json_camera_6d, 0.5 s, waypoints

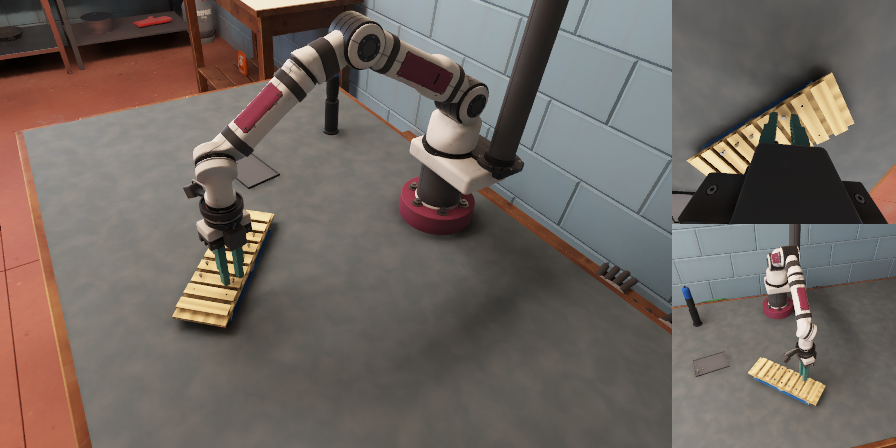R -191 93 846, -5 75 66, -74 42 -53, 18. Camera 685, 4 -75 -66
{"arm": {"position": [-0.191, 0.093, 0.846], "rotation": [0.673, 0.508, -0.537, -0.738, 0.416, -0.531], "gripper": 0.018}}

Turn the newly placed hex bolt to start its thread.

{"arm": {"position": [-0.192, 0.096, 0.846], "rotation": [0.673, 0.508, -0.537, -0.738, 0.416, -0.531], "gripper": 0.000}}
